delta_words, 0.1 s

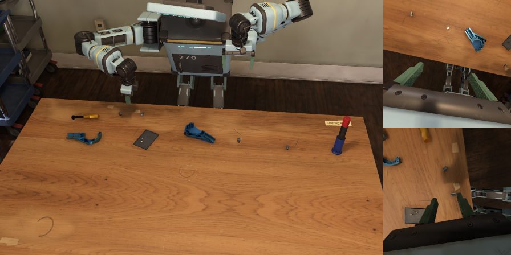R -344 1247 1530, -9 98 19, 12 -18 98, 46. L 174 1048 1489, 0 100 -1, -99 0 12, 110. Base. Camera 2157, -2 69 72, 100 3 0

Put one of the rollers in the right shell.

R left 29 down 31 away 24 cw 18 tipleft 5 L right 0
